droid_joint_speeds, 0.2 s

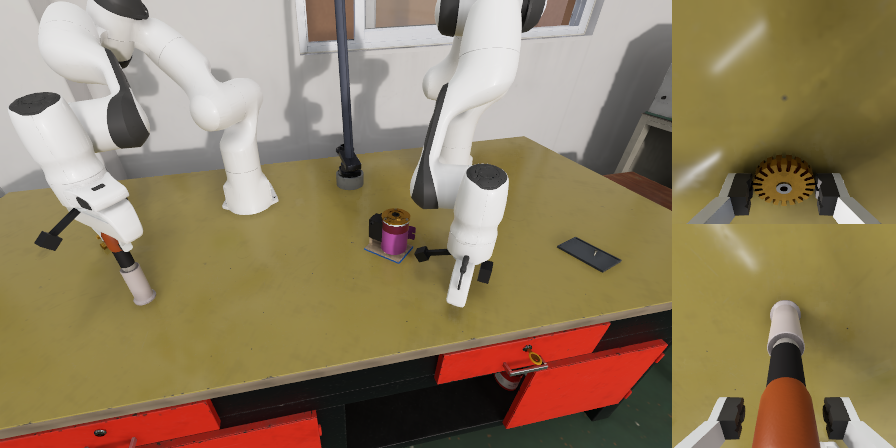R joints -121 51 90 140 -61 62 -129, 448 -592 171, -2 2 -100, -65 -76 0, 52. L joints 26 37 -2 119 3 25 75, 586 129 14, 0 0 -100, -80 60 0, 41. Camera 1067 -222 563, -82 12 -56, 18 98 -4

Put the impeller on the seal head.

[0.00, 0.00, 0.00, 0.00, 0.00, 0.00, 0.00, 0.35, 0.00, 0.00, 0.00, 0.00, 0.00, 0.00, 0.00, 0.56]
